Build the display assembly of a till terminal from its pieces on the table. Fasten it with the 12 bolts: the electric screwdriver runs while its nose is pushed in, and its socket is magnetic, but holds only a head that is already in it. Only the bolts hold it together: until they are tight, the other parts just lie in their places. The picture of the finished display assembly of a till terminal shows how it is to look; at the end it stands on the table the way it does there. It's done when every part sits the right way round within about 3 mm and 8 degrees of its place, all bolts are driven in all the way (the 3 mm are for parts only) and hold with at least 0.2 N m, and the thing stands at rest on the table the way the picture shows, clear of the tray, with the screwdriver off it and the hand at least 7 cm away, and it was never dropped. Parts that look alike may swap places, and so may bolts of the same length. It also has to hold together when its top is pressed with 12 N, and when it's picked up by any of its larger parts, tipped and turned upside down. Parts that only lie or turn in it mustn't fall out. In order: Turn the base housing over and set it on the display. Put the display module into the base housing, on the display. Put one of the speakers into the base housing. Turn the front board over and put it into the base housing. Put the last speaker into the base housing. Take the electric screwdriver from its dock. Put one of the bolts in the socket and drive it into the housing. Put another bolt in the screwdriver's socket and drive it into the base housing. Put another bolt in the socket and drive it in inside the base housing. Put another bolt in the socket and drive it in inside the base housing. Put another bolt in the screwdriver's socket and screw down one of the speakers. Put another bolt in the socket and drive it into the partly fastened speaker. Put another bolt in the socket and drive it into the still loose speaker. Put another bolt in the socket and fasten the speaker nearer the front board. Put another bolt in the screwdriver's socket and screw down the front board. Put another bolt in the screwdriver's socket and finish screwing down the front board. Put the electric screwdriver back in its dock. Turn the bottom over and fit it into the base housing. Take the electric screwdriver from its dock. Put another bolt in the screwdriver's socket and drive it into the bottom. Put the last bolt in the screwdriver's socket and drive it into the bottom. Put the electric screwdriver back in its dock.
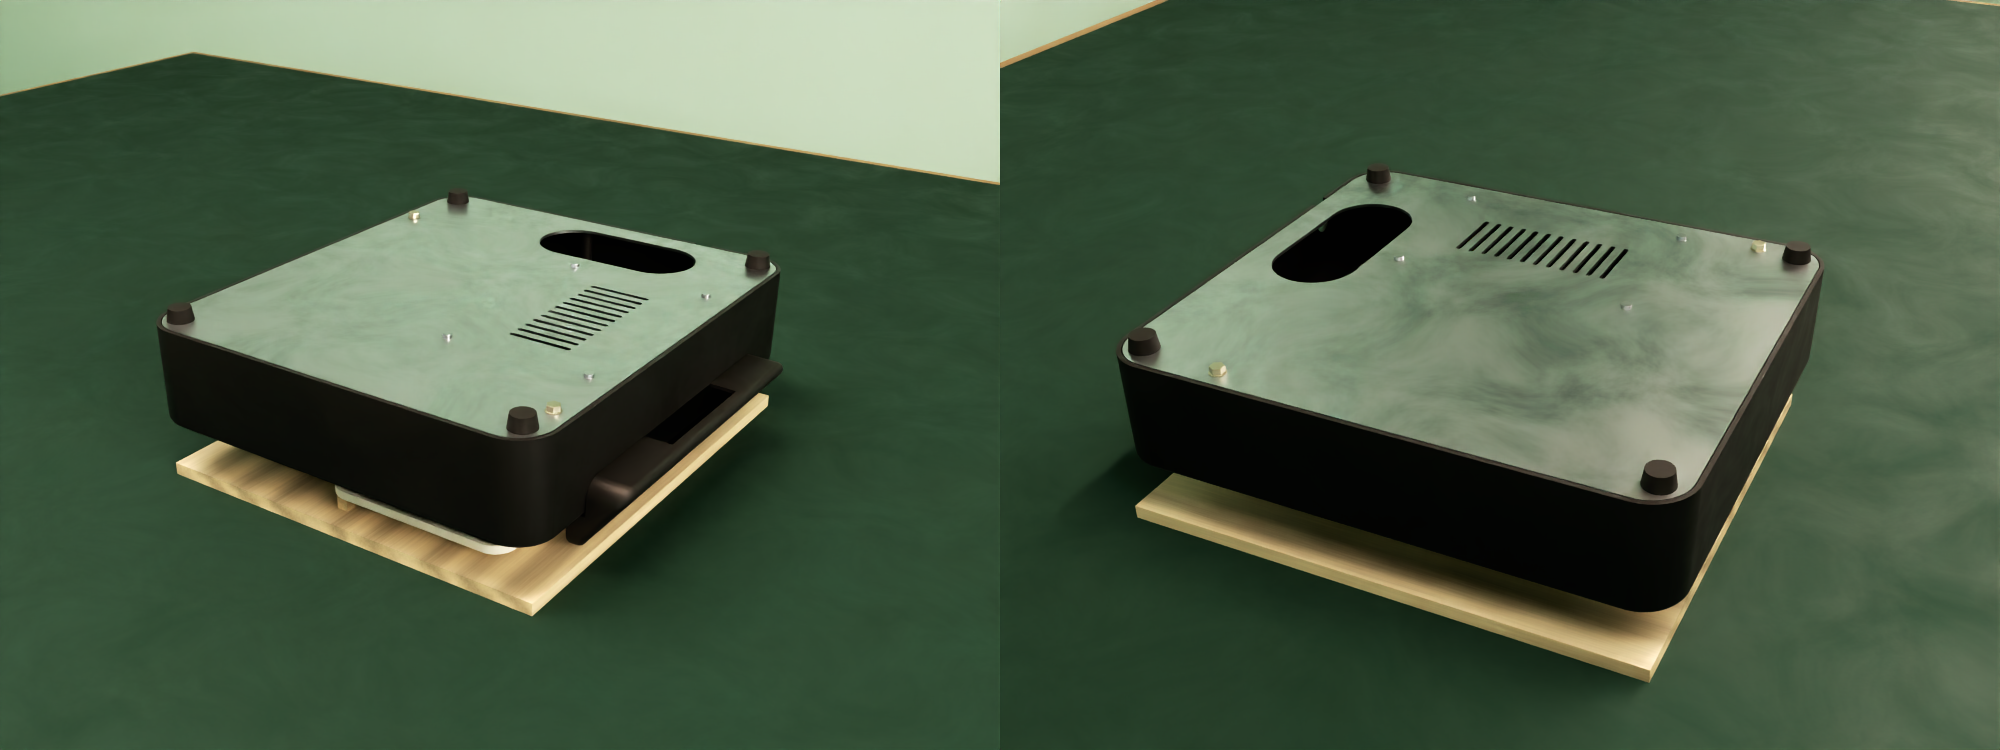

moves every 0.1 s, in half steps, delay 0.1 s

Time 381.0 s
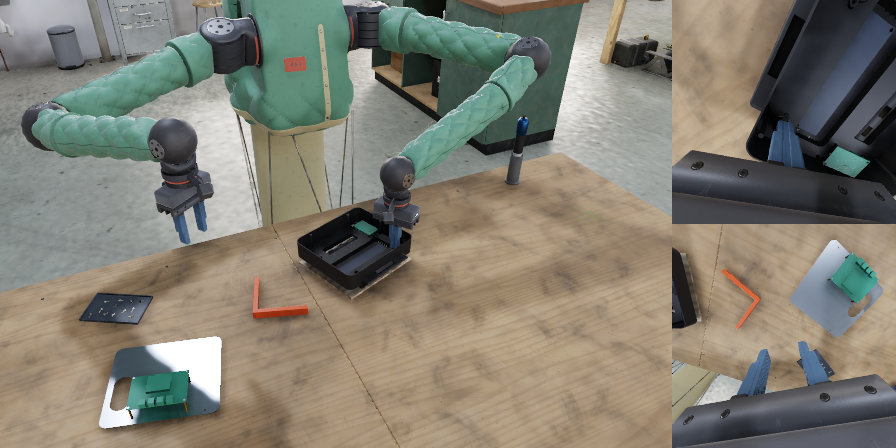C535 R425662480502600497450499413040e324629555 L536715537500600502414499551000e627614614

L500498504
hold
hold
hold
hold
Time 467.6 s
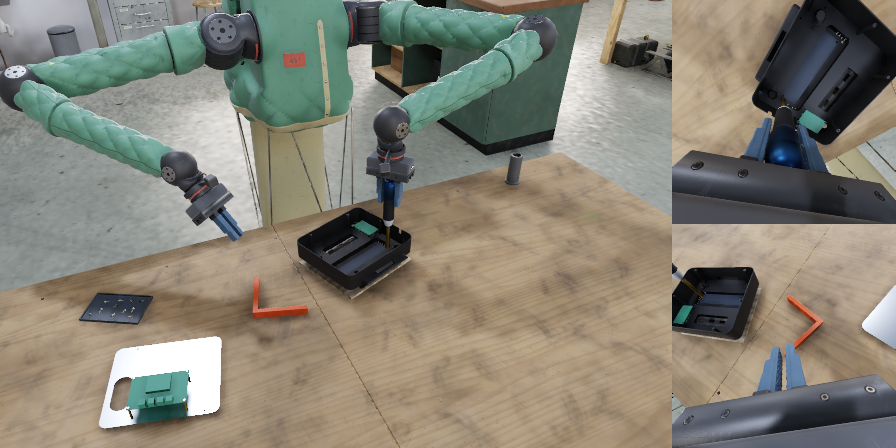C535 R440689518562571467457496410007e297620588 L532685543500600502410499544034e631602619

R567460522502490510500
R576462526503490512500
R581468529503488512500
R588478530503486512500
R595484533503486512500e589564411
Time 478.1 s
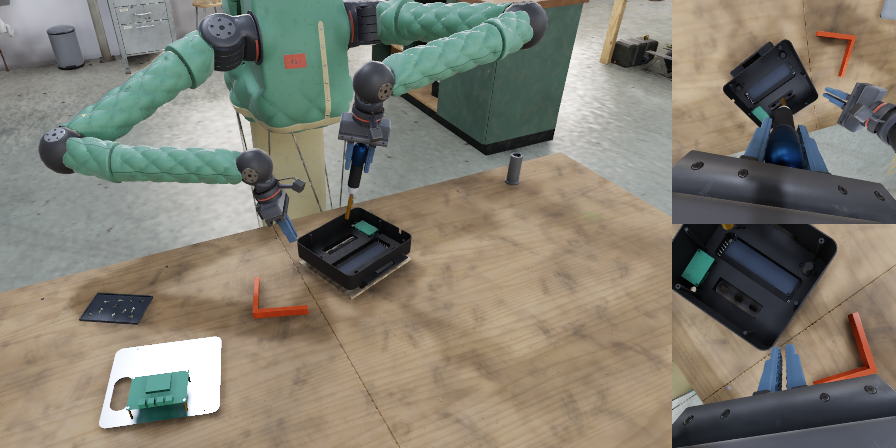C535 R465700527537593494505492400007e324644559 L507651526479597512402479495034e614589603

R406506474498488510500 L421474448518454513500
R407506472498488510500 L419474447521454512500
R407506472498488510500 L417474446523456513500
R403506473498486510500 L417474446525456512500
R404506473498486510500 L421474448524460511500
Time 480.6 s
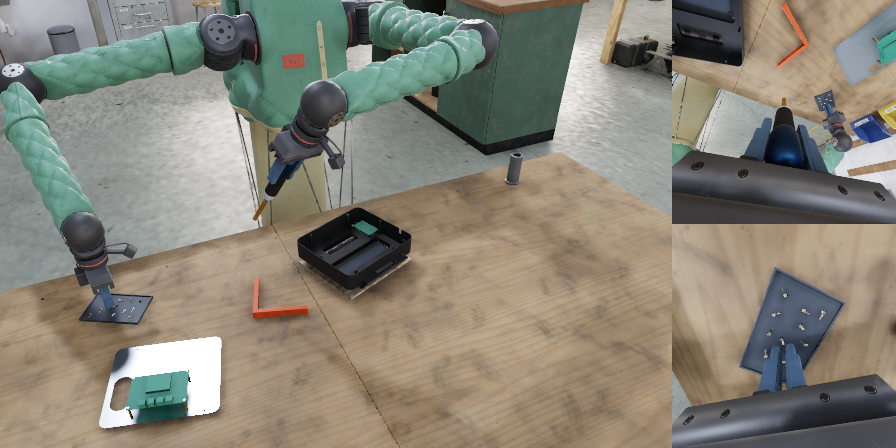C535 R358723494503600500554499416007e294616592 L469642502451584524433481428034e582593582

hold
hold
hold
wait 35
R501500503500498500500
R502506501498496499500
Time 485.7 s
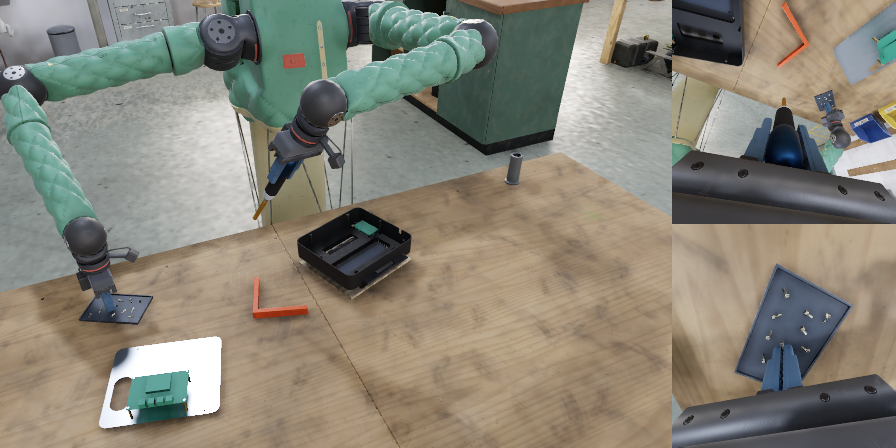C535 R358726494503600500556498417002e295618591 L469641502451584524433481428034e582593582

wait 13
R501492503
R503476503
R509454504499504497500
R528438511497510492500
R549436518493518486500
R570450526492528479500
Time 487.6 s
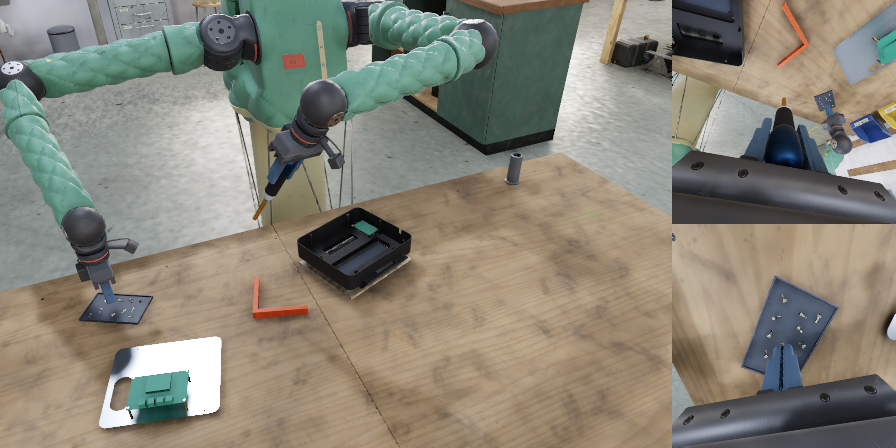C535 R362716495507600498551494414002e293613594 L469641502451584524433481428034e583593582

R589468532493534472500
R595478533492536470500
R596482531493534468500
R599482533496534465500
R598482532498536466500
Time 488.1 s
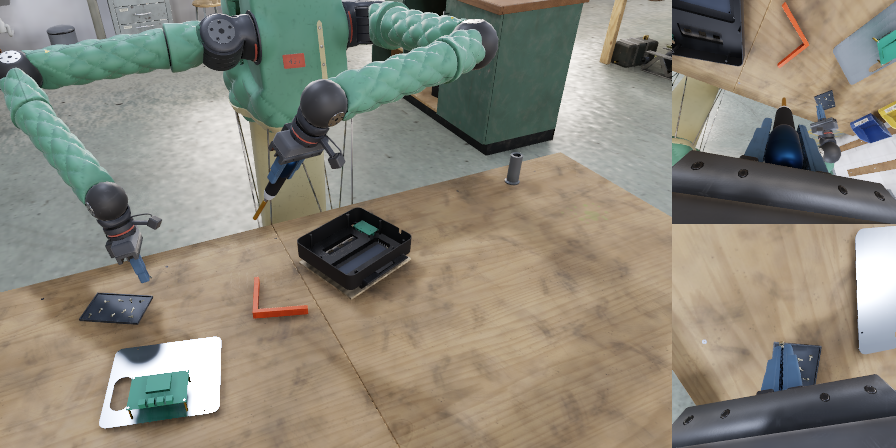C535 R387709503530594485518479404002e291610597 L469642502451584524433481428034e582593582

R597480534499536464500
R596480536500532462500
R596480536502532463500
R598480536504532462500 L498500504
R596480536507530461500 L487514509
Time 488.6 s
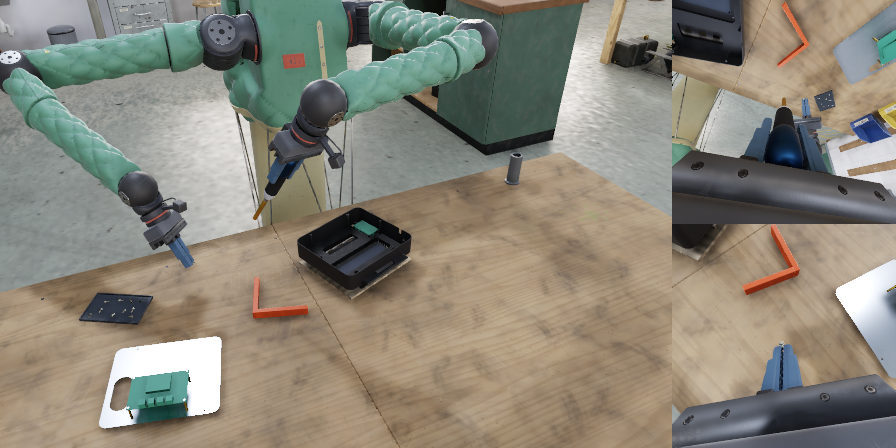C535 R413704512552580472479480404002e292611596 L469641502451584524433481428034e582593582

R592478534507526461500 L475530515
R586474529507522466500 L468544521
R574470521505518474500 L468548522
R554468512503510484500 L471542520
R530470503502504492500e511510481 L480530515
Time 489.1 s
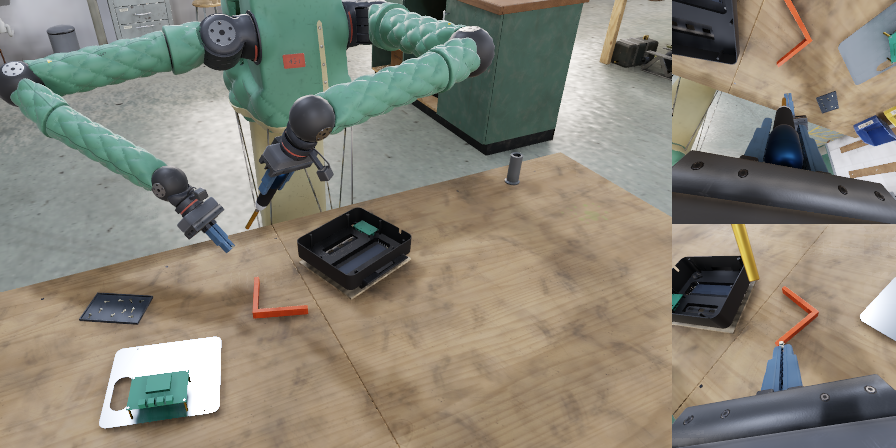C535 R434699518567565464456495410002e294617592 L462652505451584524433481428034e580598580

R517478501 L486516511
R508486502 L492506507
hold
hold
hold
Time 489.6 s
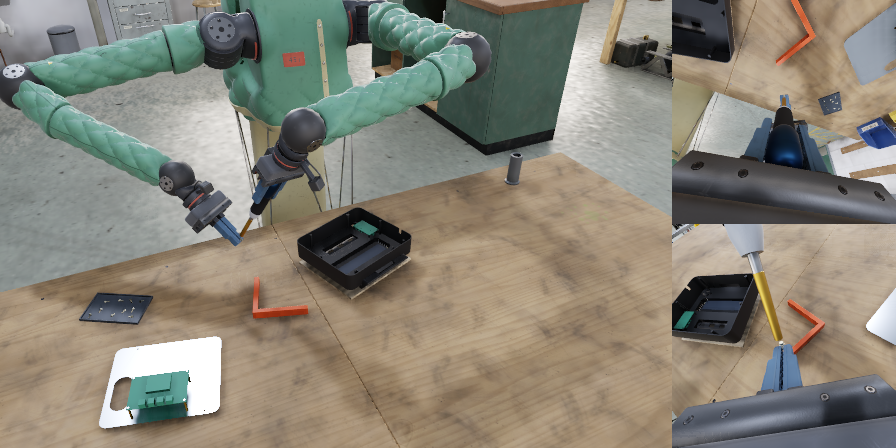C535 R439694518568563464455498411002e295617591 L459657507451584524433481428034e579600579

R503496503
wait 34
R500496504
R497492505501500503500
R497488505503500503500
R502486505
R505486503
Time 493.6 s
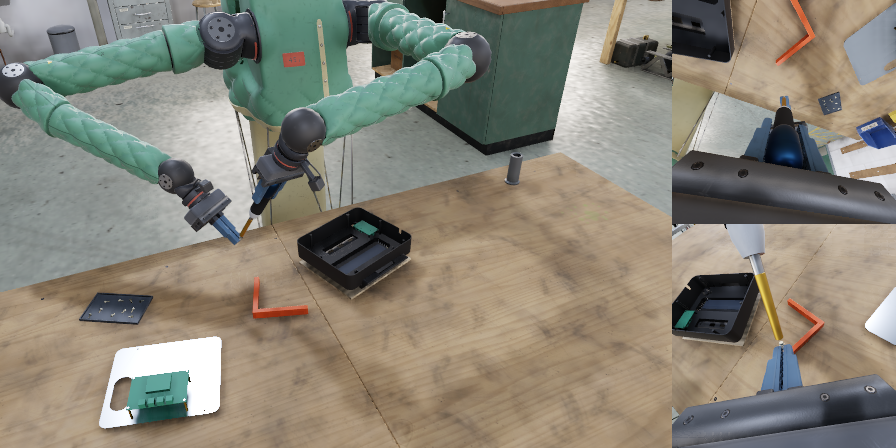C535 R438693518567565464455498411002e295616591 L459657507451584524433481428034e579600579

R506488501
R504490500
hold
L500496504
hold
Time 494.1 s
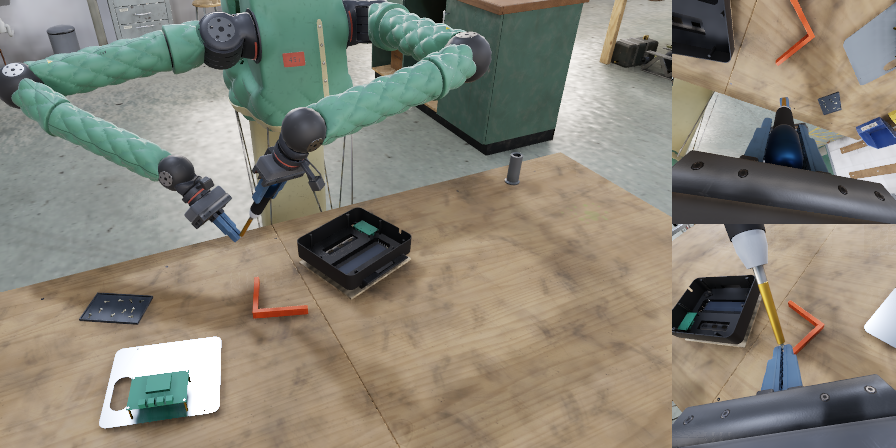C535 R439691518567565465455498411002e295616591 L459657507451584524433481428034e579600579

R504496502
hold
R505496503
hold
L500496504497506503500
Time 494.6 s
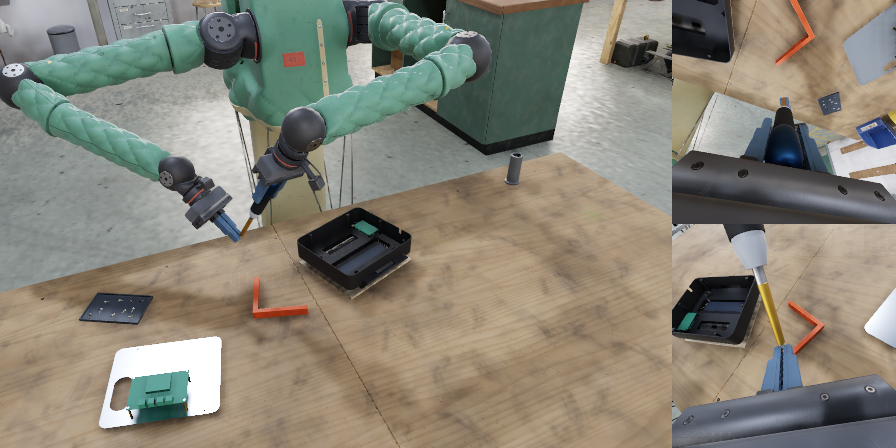C535 R439692517567565465455498411002e295617590 L459657507451584523433481428034e579600579

R503494503 L500496504490518507500
R501494503 L500498504484532510500
R501494503 L500498504476544513500
L500498504473550516500
L500498504471554515500
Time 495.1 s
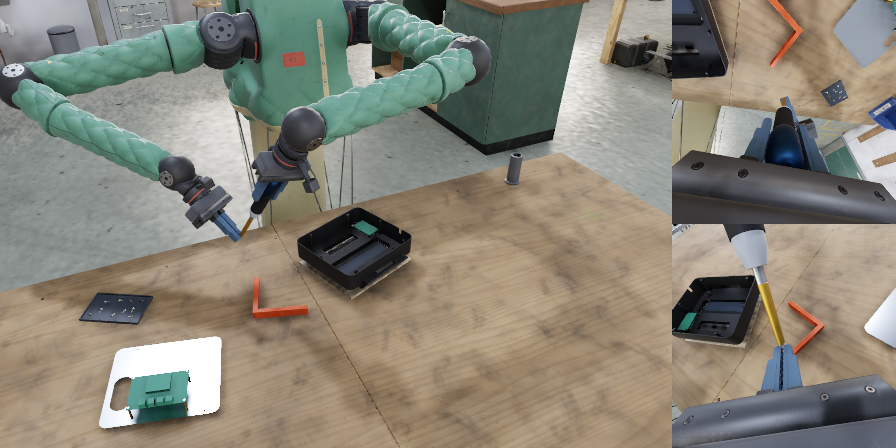C535 R439691517567565465455498411002e295616590 L459657507451584524418466453034e579605579

L500500504470556517500
L500498504470554517500
L500500504471552515500
L500498504471552515500
L500496504476546513500
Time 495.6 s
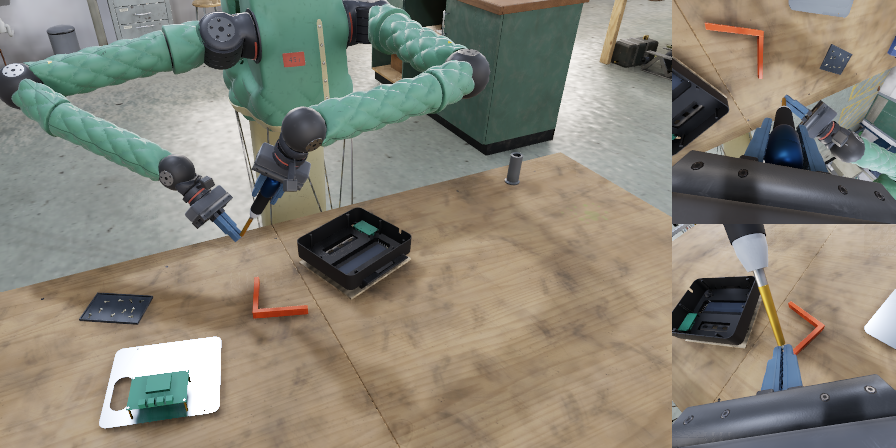C535 R439691517567565464455498411002e295616590 L458657506452584525415449509034e579612579

L500496504480538510500
L500496504488524508500
L501496503494512504500
hold
hold
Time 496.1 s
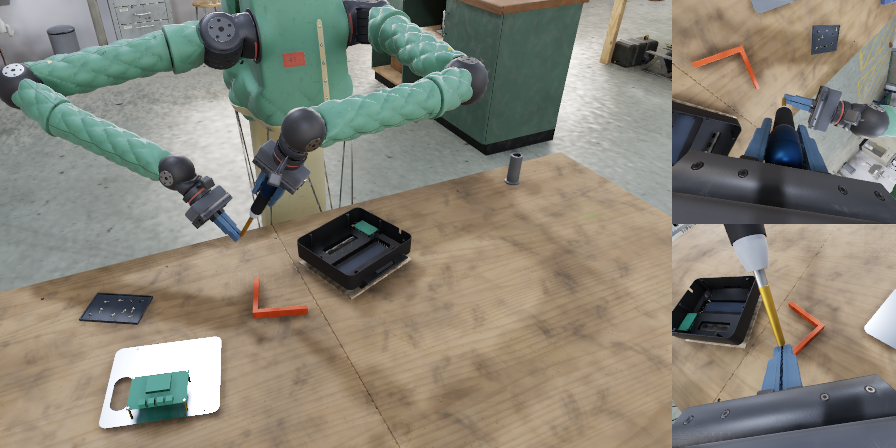C535 R439691517567565464455498411001e295616590 L458657506453584526424446537034e579615579

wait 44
R503498503500500500514
R503498503500500500507
hold
hold
L505492504
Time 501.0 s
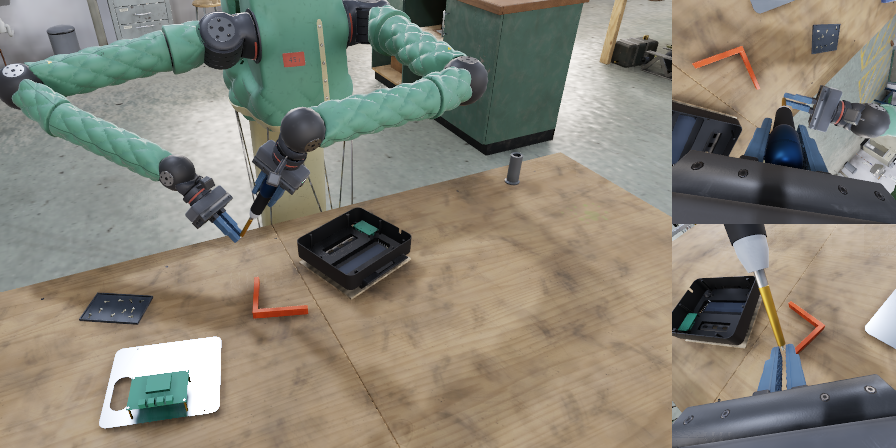C535 R439691517567565465455498411007e295617590 L458657506453584526424446537034e578615579

L517478501498500499500
L536468503496500494500
L564472519490500480500
L585486535482500467500
L596494545481500460500
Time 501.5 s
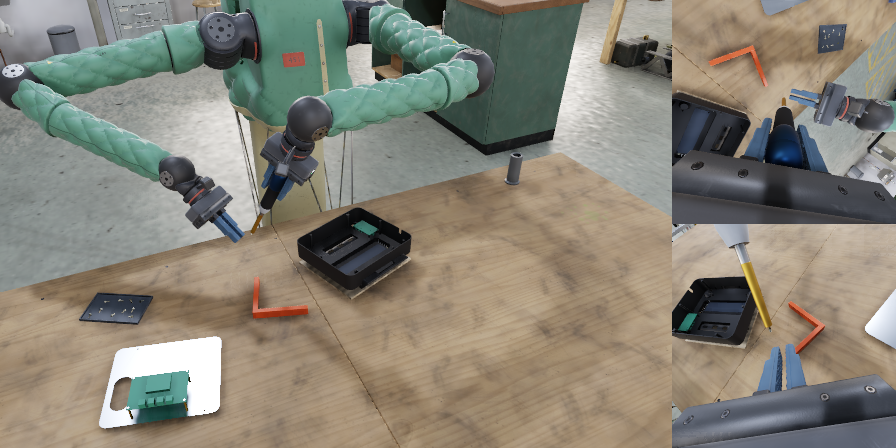C535 R439691517568565465455498411007e295616590 L468653508462590520419457540034e587604583

L595502546482500459500
L590516544481500460500e532440526
L576532535485502466500
L554552525490502478500
L529564513494500489500
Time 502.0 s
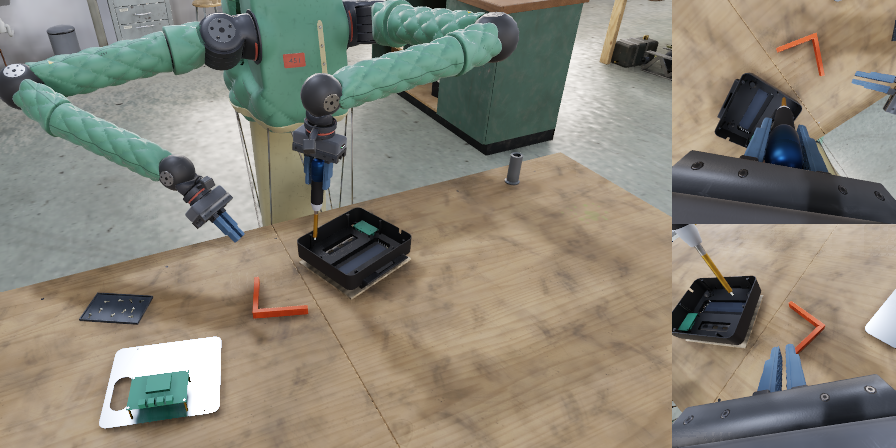C535 R439691518568565465455498411007e295617591 L490657518494600504411492544034e597591590

L512570508
L505568504
L500552504
L500536504
L499520506
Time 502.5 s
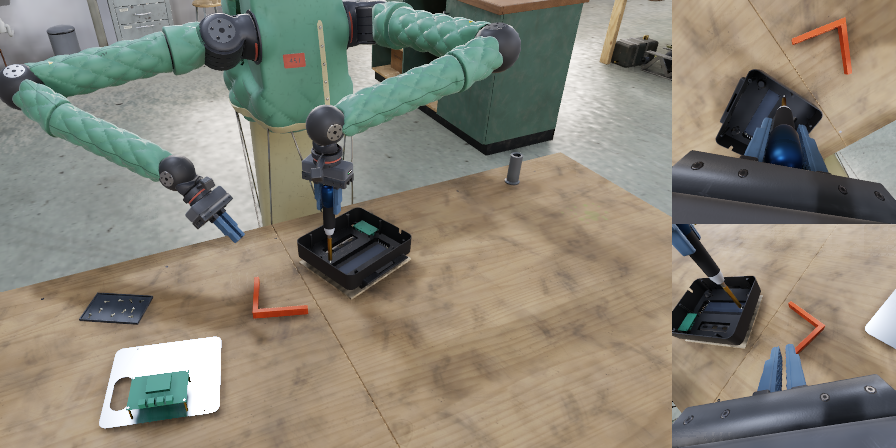C535 R439691517567565465455498411007e295617590 L494677520499600502410498544034e598600590

R501496503 L500508504
L501500503
hold
hold
hold
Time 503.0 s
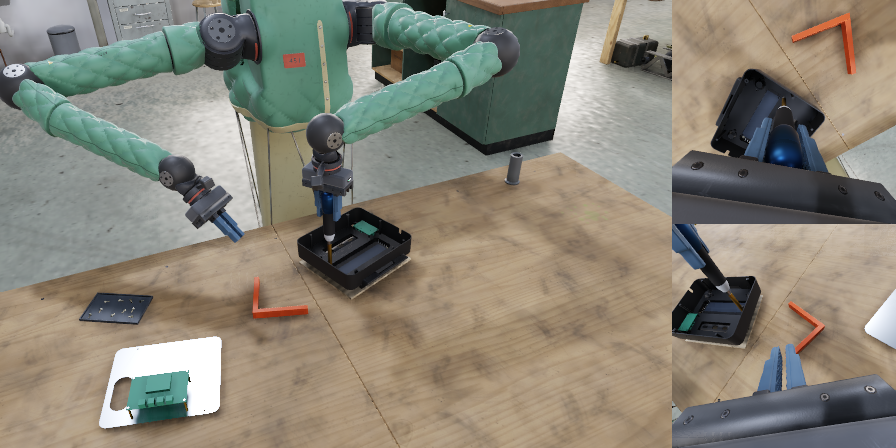C535 R439691517567565465455498411007e295617590 L494679520499600502410498544034e598601590

hold
hold
hold
hold
hold
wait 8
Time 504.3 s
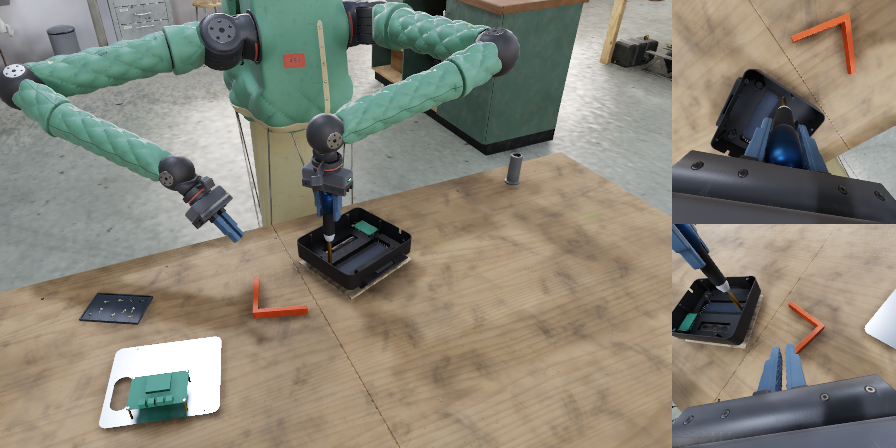C535 R439691517567565465455498411007e295617590 L494679520499600502410498544034e598601590

hold
hold
hold
hold
hold
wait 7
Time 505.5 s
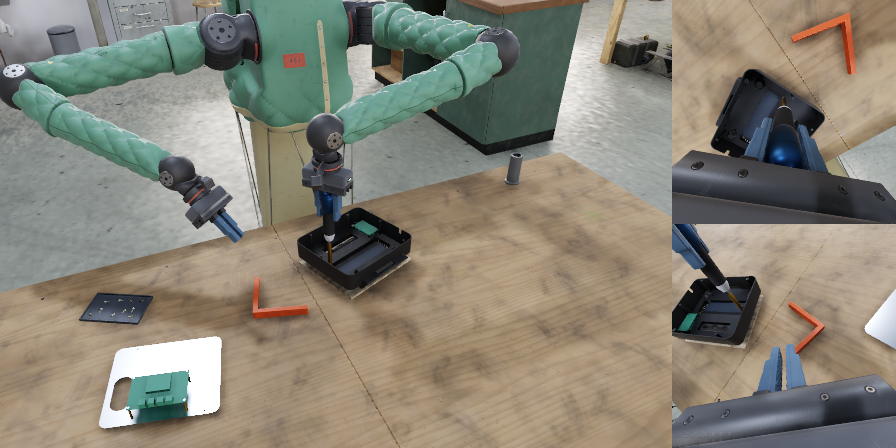C535 R439691517567565465455498411007e295617590 L494679520499600502410498544034e598601590

hold
hold
hold
hold
hold
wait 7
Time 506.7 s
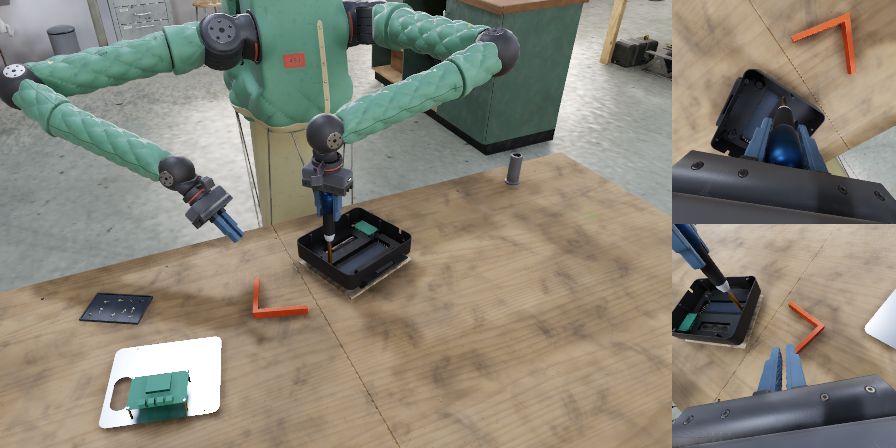C535 R439691517567565465455498411007e295617590 L494679520499600502410498544034e598601590

hold
hold
hold
hold
hold
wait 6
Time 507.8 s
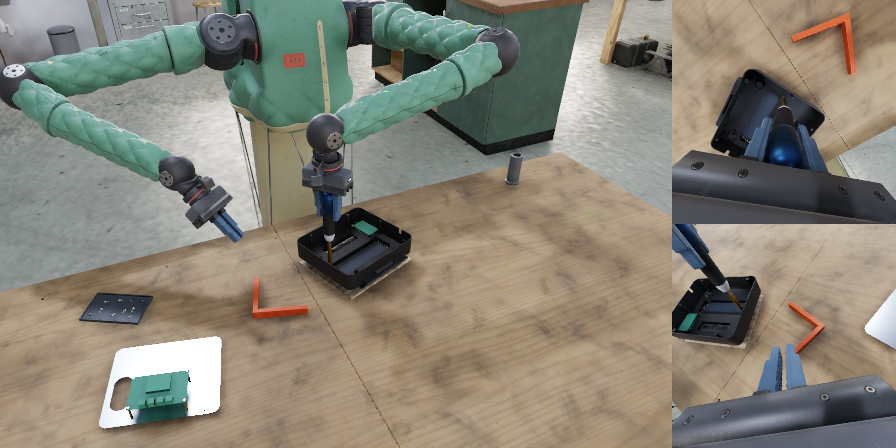C535 R439691517567565465455498411007e295617590 L494679520499600502410498544034e598601590

hold
hold
hold
hold
hold
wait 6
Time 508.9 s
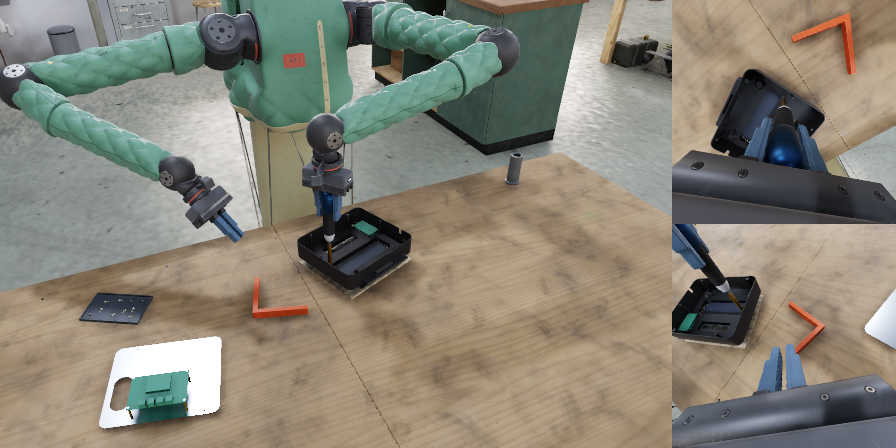C535 R439691517567565465455498411007e295617590 L494679520499600502410498544034e598601590

L501496503
L501502503
L501506503
L503506503
L503506503
L501504503
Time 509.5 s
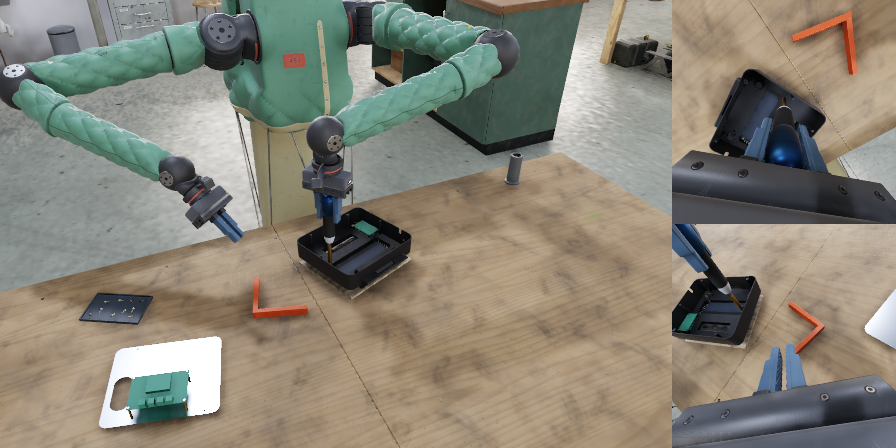C535 R439691517567565465455498411007e295617590 L494681520499600502410498544034e598602590

L501502503
hold
hold
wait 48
L501498503
hold
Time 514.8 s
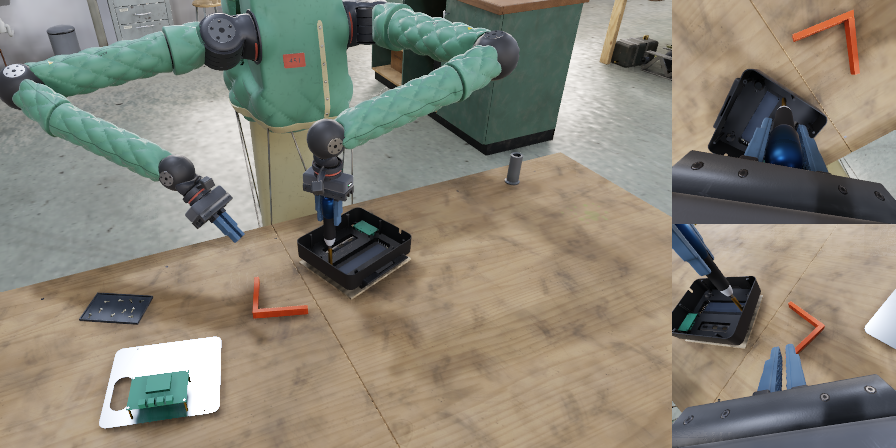C535 R439691517567565465455498411007e295617590 L494683520499600502410498544034e598603590

L501500503
hold
L501498503
hold
hold
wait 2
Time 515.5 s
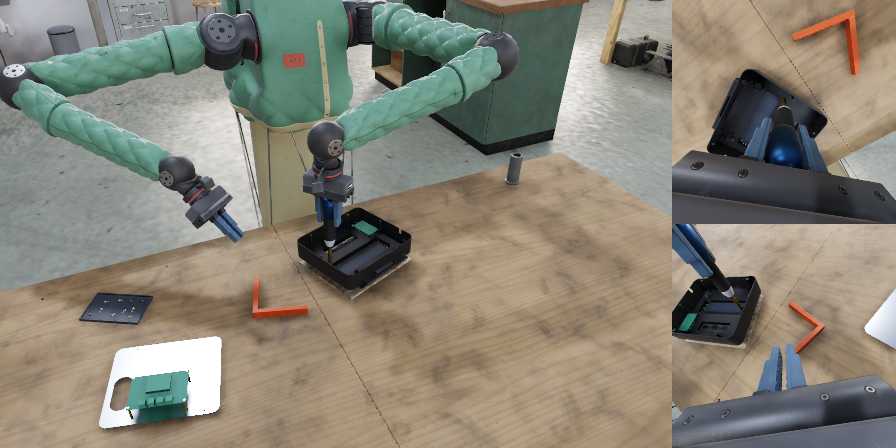C535 R439691517567565465455498411007e295617590 L494684520499600502410498544034e598603590

hold
L501496503499500497500
hold
hold
hold
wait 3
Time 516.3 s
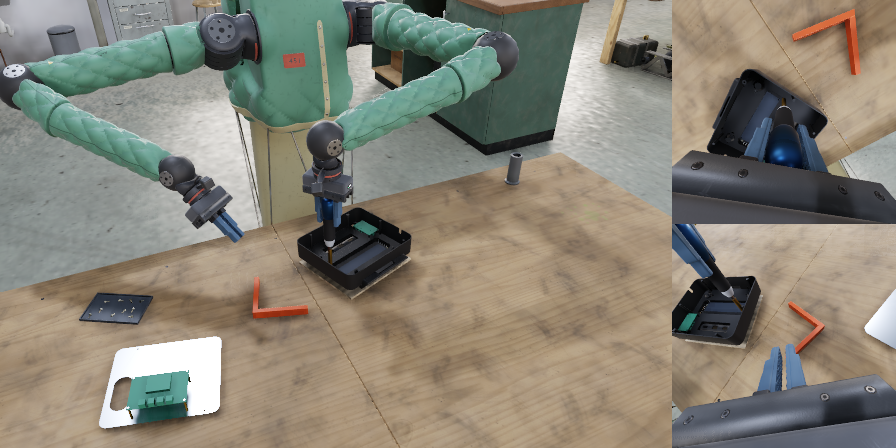C535 R439691517567565465455498411007e295617590 L494684520499600502410498544034e598603589

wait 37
R506498505499496502500 L501498503
R516502508502486505500 L501502503
R530504512503474508500e523526464 L501506503
R543506516505460509500 L504508502500500500500
R553506518506448507500 L504506502
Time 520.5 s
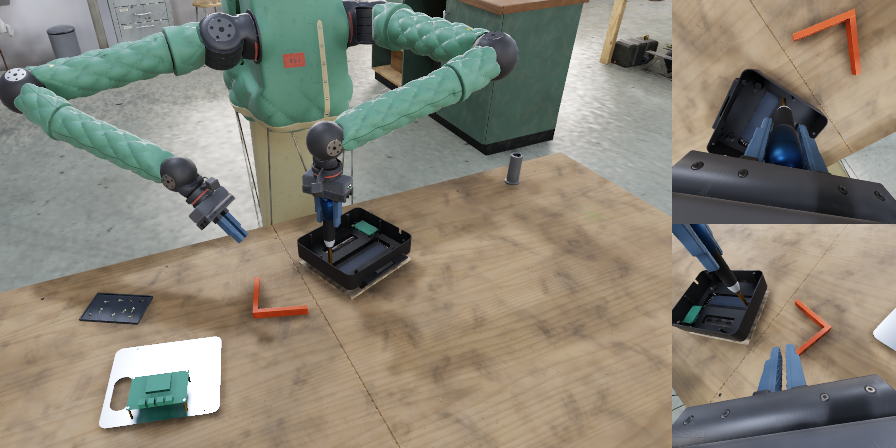C535 R444692519569568475468498405007e299621585 L494684520499600502410499544034e598603589

R559506521507442503500
R559502521507444499500e554552435 L501504503
R558502522507444494500
R556504522506444487500
R554504521506446483500 L501504503
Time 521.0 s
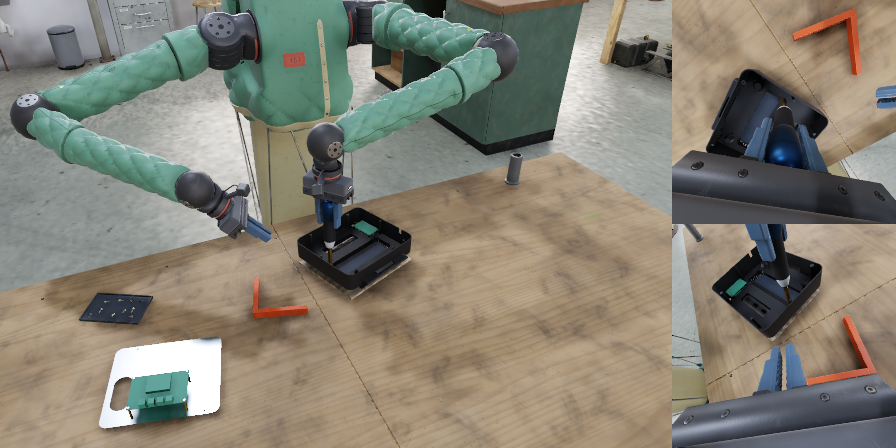C535 R459695524571568518521504402007e312635569 L494685520499600502410498544034e598604589

R553502520507448479500
R555500519507448475500
R553506520506454472500
R547520522505466476500
R538530522504478482500e550550477 L500504504
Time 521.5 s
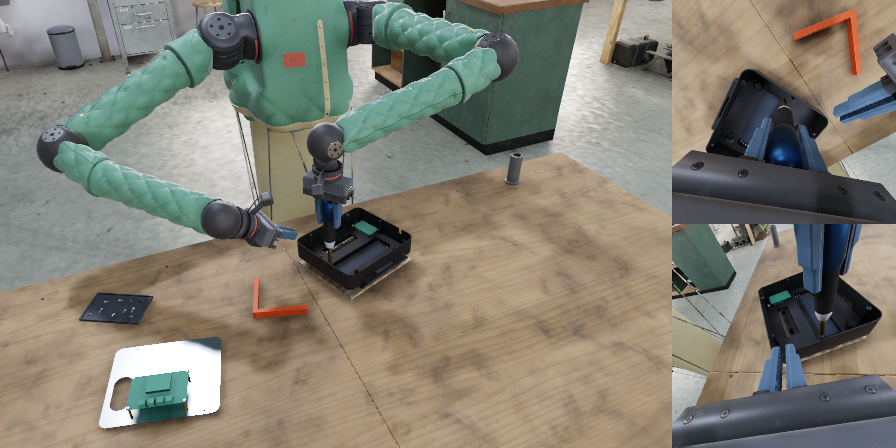C535 R473697528567549555563499423007e329652558 L494685520499600502410498544034e598604589

R528530522
R515524516
R507518510
R503514503
R501510503
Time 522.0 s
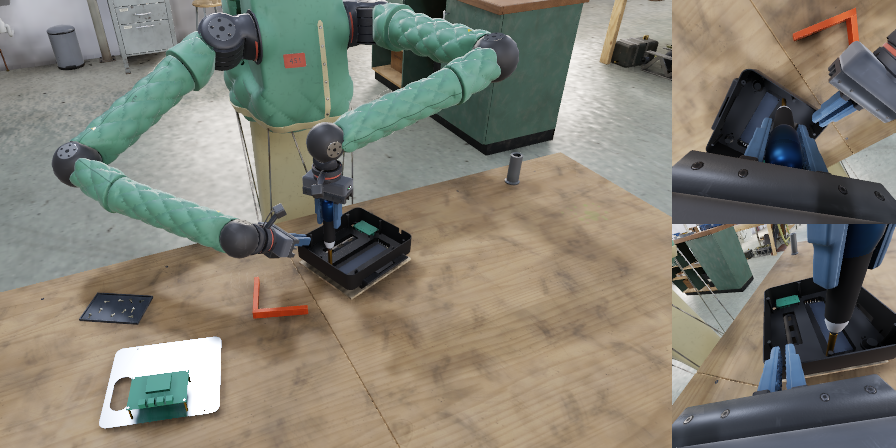C535 R478704532566545560569497427007e333657557 L494685520499600502410498544034e598604589

R499506502 L501506503
hold
hold
hold
hold
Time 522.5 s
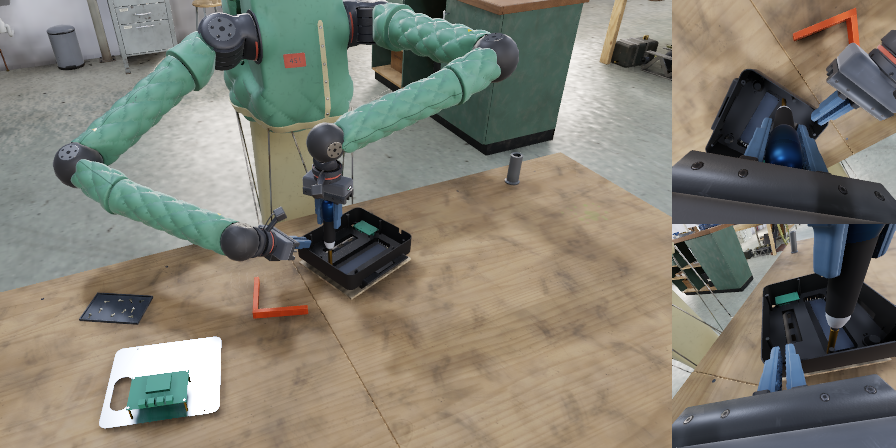C535 R478706532566544560569497427007e333657557 L494685520499600502410498544034e598604589

hold
hold
L501504503
hold
hold
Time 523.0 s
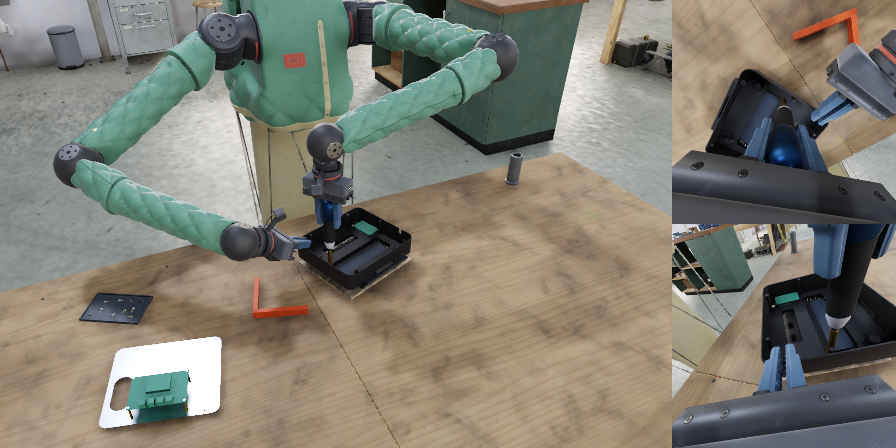C535 R478706532566544560568497427007e333657557 L494685520499600502410498544034e598604589

L501506503
hold
hold
hold
hold
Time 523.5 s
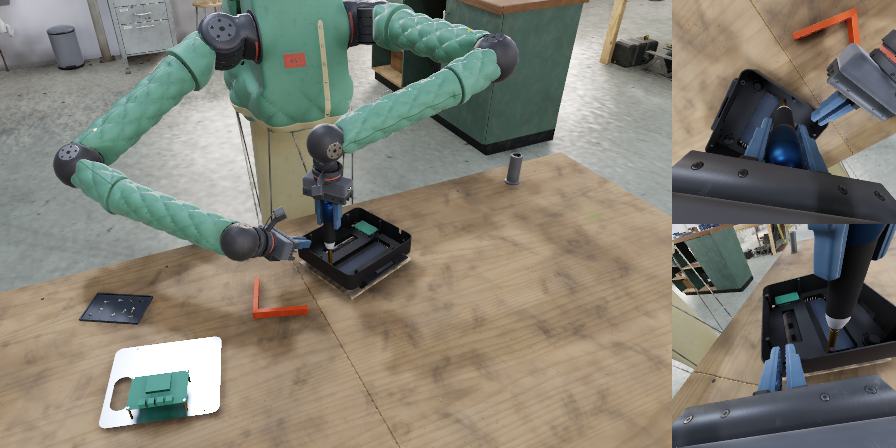C535 R478706532566544560568497427007e333657557 L494685520499600502410498544034e598604589

hold
hold
hold
hold
hold
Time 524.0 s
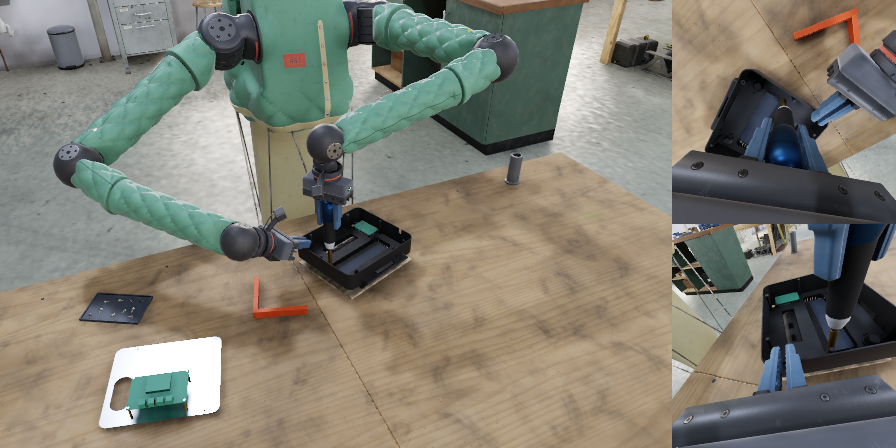C535 R478706532566544560568497427007e333657557 L494685520499600502410498544034e598604589

hold
hold
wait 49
R500500500
R500502500
hold
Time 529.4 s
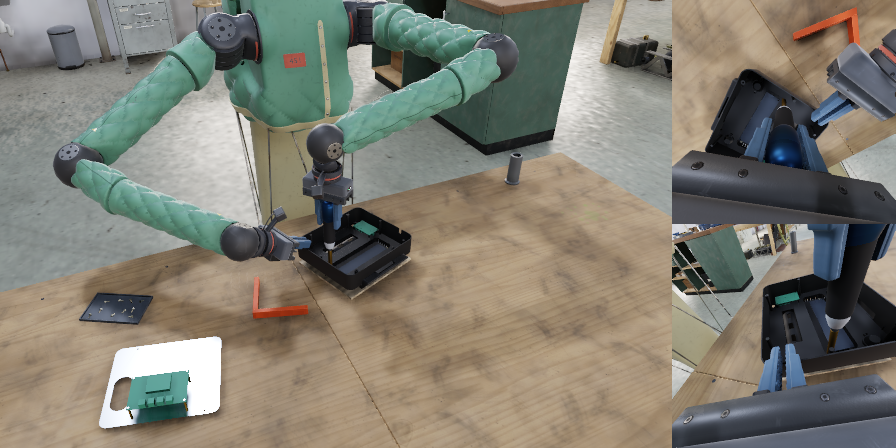C535 R478706532566544560569497427007e333657557 L494685520499600502410498544034e598604589

R502504501
hold
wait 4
L503502503
L501498503e492500494
Re509504495 L501492503
